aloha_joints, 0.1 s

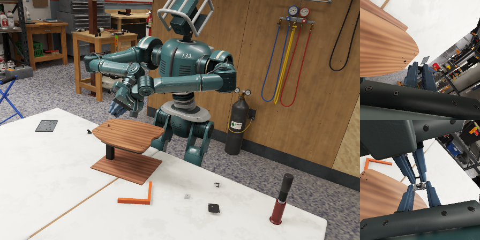R joints 81 26 -83 114 -140 91 29, 513 -40 317, 70 4 -71, 60 -58 56, 27. L joints 98 27 -102 82 -51 49 76, 529 -17 325, 2 -69 -73, 57 -59 57, 11. Torso joints 462. Base. Camera 1336 731 808, -80 -44 -41, -52 85 10
[1.710, 0.478, -1.783, 1.438, -0.884, 0.853, 1.323, 0.10, 1.417, 0.446, -1.447, 1.991, -2.451, 1.585, 0.510, 0.24, 0.462, 0.000, 0.000, 0.000]

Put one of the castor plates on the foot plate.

[1.711, 0.478, -1.783, 1.439, -0.884, 0.853, 1.324, 0.00, 1.417, 0.446, -1.447, 1.991, -2.451, 1.585, 0.510, 0.38, 0.462, 0.000, 0.000, 0.000]
